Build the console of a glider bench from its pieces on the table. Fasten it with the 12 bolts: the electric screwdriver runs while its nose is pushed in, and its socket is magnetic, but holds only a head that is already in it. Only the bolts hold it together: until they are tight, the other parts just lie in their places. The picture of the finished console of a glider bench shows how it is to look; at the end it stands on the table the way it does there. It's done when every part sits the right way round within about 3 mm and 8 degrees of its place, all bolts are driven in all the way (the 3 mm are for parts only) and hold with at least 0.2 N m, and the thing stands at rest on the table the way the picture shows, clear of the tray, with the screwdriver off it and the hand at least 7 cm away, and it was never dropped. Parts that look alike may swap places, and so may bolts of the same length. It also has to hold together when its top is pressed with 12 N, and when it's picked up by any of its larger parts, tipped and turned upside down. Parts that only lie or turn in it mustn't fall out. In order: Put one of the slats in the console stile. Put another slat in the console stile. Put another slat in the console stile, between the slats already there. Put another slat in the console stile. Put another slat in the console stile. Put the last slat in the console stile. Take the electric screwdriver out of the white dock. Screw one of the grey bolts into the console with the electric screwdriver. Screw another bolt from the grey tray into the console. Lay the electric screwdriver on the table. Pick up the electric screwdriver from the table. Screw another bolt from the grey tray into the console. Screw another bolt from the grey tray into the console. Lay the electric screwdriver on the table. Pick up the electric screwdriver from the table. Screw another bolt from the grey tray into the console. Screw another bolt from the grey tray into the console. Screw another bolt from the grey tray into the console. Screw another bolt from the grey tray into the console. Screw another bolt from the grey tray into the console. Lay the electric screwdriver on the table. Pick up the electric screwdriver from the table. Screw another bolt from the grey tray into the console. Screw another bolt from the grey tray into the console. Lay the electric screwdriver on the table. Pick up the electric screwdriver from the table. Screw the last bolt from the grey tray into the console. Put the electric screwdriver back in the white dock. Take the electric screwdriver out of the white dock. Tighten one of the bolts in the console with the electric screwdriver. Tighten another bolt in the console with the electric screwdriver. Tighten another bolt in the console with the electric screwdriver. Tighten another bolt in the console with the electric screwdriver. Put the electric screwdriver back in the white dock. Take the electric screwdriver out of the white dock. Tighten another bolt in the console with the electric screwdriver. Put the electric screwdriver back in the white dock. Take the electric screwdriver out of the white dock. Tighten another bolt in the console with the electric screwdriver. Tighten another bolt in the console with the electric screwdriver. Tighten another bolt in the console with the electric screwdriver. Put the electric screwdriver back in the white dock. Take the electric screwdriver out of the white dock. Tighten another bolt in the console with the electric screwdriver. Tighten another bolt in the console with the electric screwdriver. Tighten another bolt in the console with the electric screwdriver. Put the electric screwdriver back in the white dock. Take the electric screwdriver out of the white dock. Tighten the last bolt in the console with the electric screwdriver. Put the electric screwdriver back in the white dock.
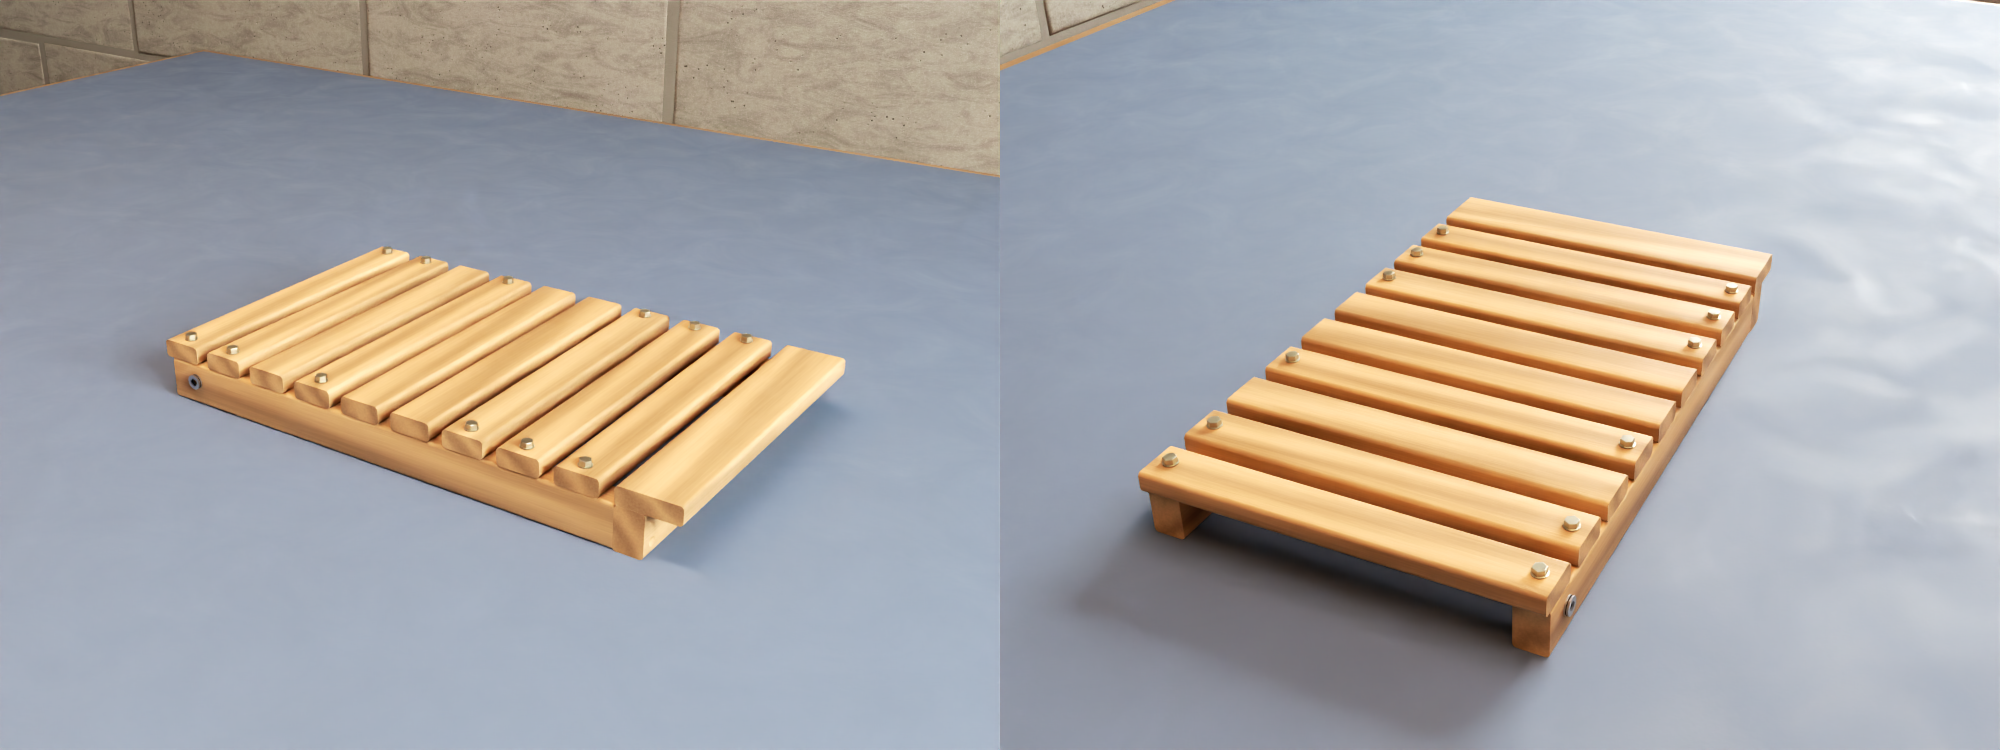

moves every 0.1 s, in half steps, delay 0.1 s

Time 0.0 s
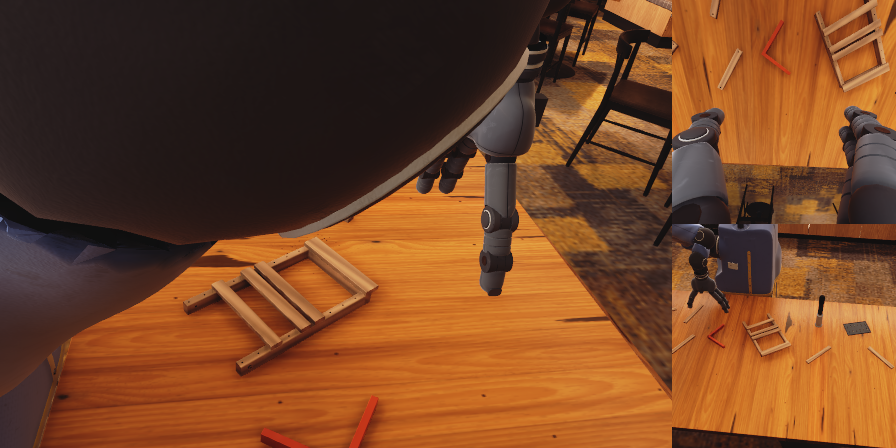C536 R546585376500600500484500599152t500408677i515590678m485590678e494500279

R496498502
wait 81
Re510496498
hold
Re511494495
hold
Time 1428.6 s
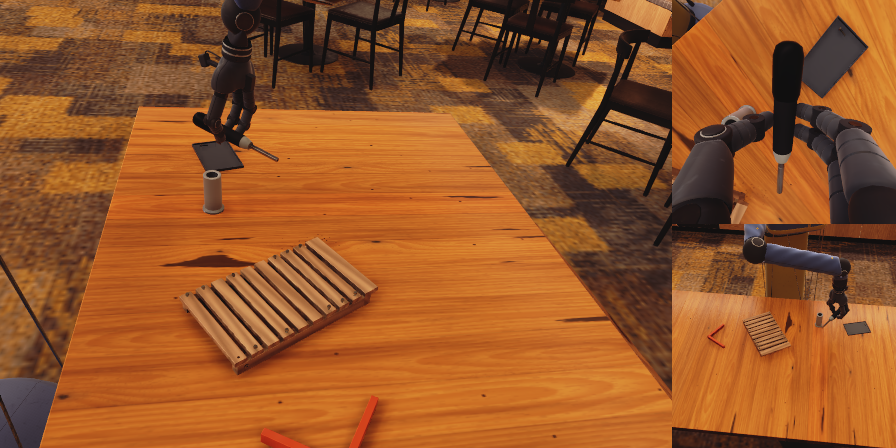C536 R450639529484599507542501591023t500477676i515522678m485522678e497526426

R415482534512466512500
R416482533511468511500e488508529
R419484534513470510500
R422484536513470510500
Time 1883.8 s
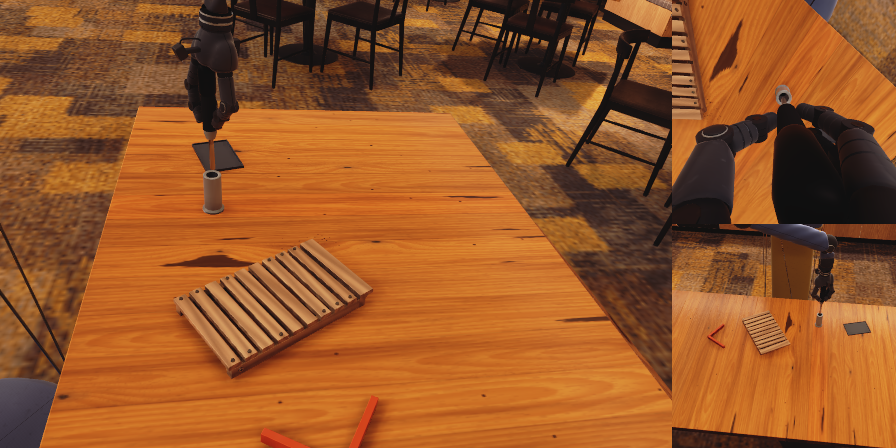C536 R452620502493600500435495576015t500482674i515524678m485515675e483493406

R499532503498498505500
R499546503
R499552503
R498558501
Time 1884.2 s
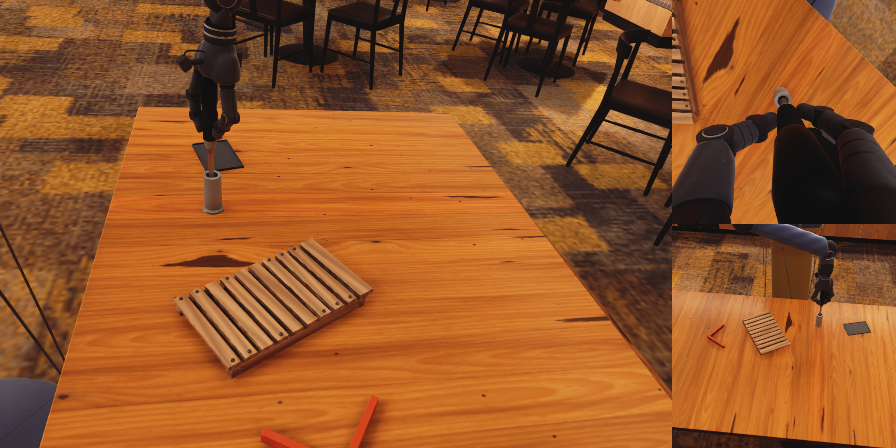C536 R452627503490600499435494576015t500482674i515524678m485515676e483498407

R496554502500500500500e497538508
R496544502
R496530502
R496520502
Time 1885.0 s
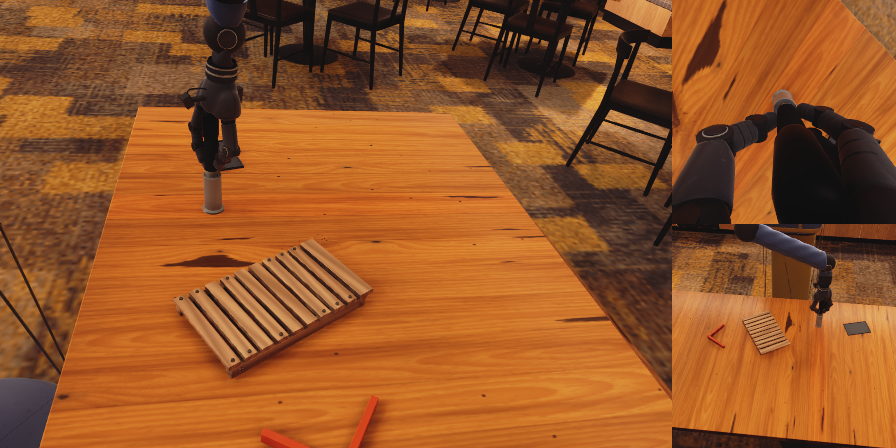C536 R452644503490600499435494576017t500481675i515525678m485516676e482509410

Rt500497499i500503499m500504499
Rt500495499i500504499m500507500
Rt500492501m500508502
Rt500493502i500501500m500507502
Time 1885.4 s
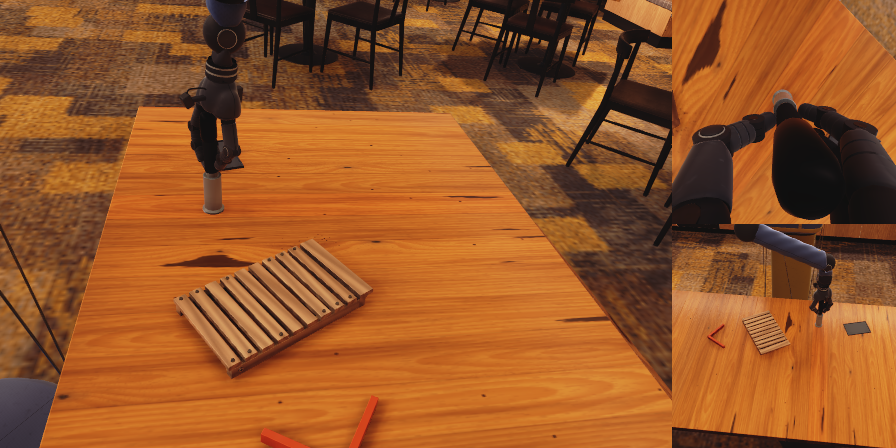C536 R452644503490600499435494576024t500478674i515528678m485520675e482509409

Rt500490502i500505501m500511502
Rt500484501i500513500m500517501
Rt500483500i500515500m500518500
Rt500487500m500513500
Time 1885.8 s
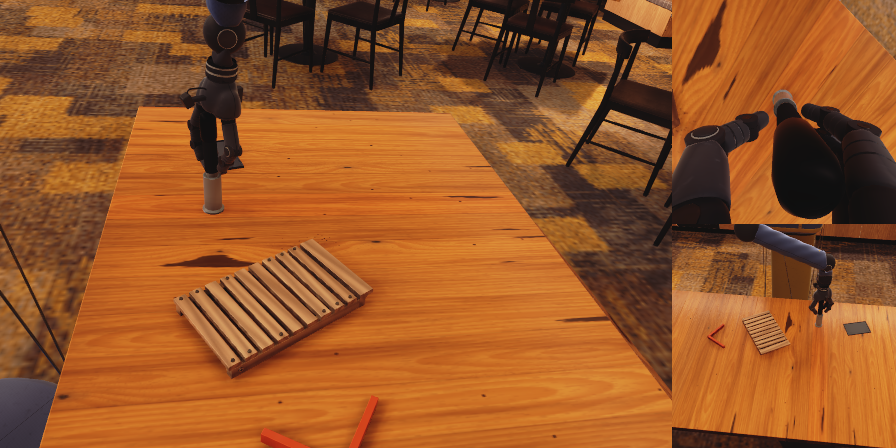C536 R452644503490600499435494576045t500466676i515534678m485532678e482509409

Rm500507500
hold
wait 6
R498496501t500498500i500502500m500502500
R498480501
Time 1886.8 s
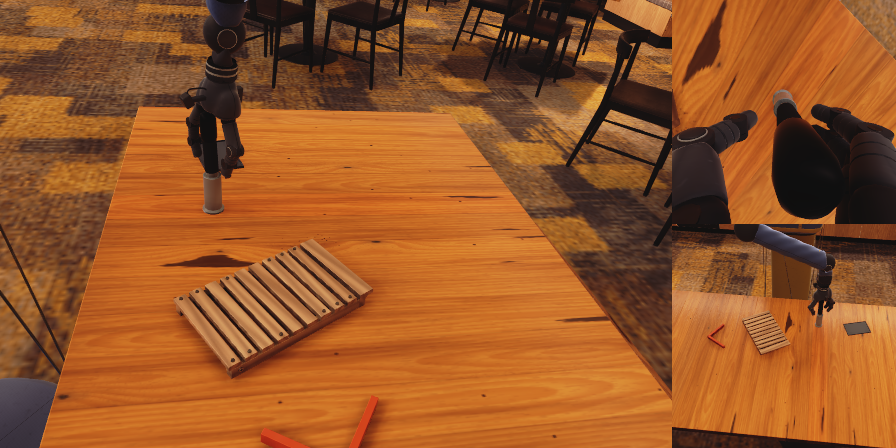C536 R452644503490600499435494576070t500453676i515545678m485545678e482509409

R499462503t500497500i500503500m500504500
R499436503t500495500i500505500m500506500e504456494
R498416501t500497500i500503500m500503500
R498402501t500493500i500508500m500507500
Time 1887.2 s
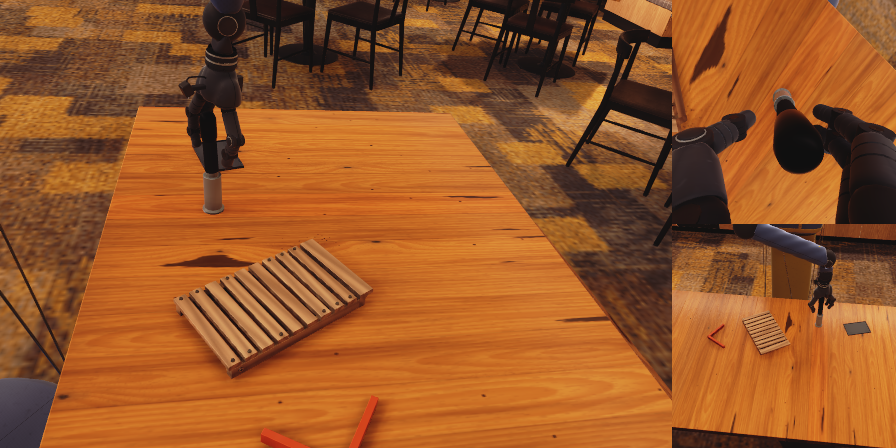C536 R452636503490600500435494576076t500450676i515548678m485549678e483504408

R498398501t500497500i500503500m500503500e502434488
R496410502t500492500i500509500m500508500
R496422502t500497500i500503500m500503500
R497444503t500494500i500507500m500507500
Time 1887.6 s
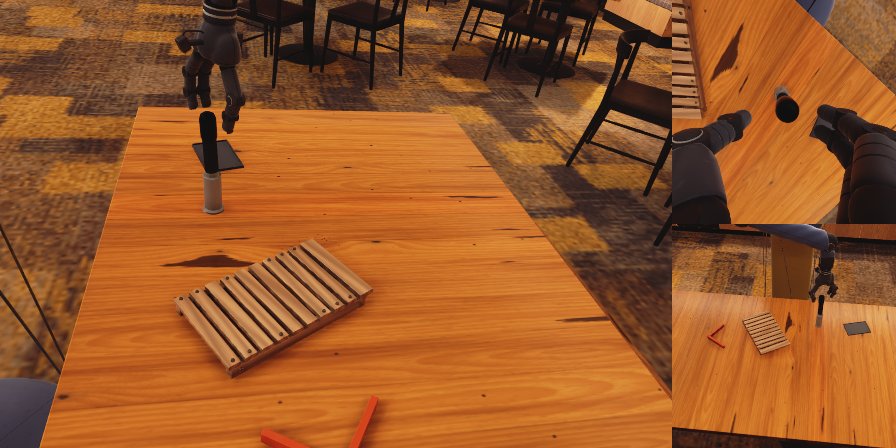C536 R452613502491600500435494576090t500443676i515556678m485555678e483487405

R498460501t500496500i500504500
R498478501
hold
hold
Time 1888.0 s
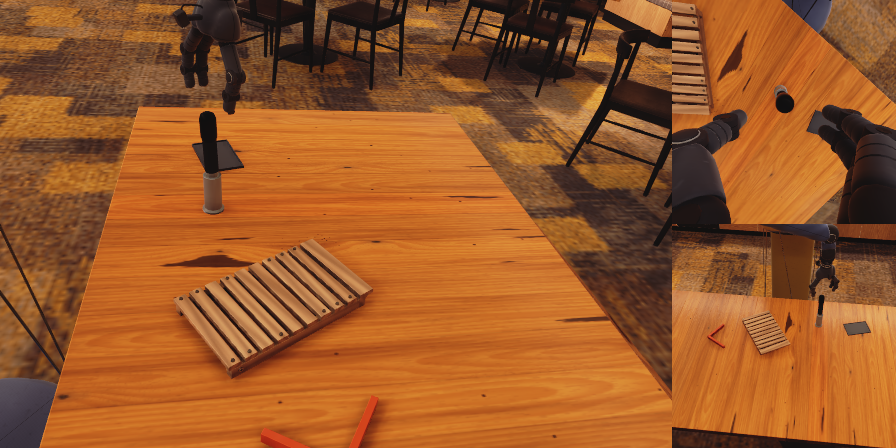C536 R452606502490600500435494576099t500439676i515560678m485560678e483484404

hold
hold
hold
hold
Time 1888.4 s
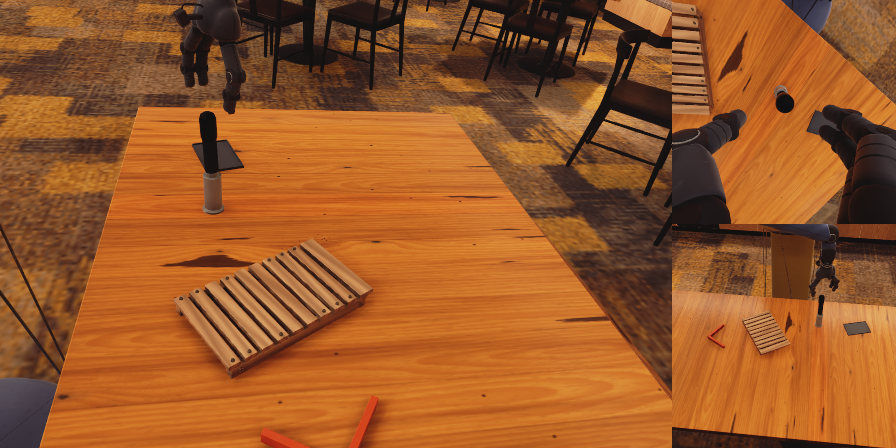C536 R452606502490600499435494576100t500438676i515560678m485561678e483484404

hold
hold
hold
hold
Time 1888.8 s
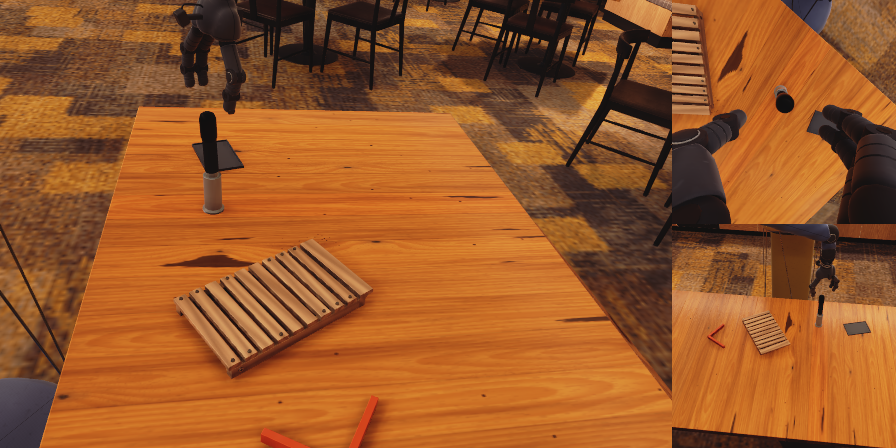C536 R452606502490600499435494576100t500438676i515560678m485561678e483484404

done
